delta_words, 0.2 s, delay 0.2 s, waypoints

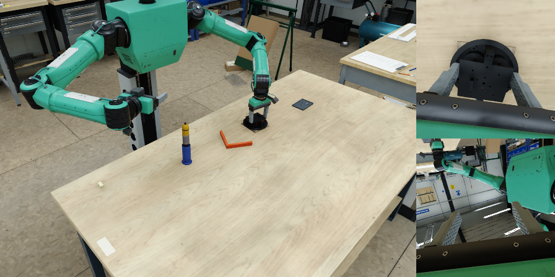R -192 536 1008, 36 14 92, -93 0 36, 84. L 266 904 1433, 1 100 1, -85 1 -53, 83. Base. Camera 960, 0 59 81, 100 0 0

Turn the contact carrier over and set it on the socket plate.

R tipright 1 L near 1 tipaway 0 close 10 B500499500
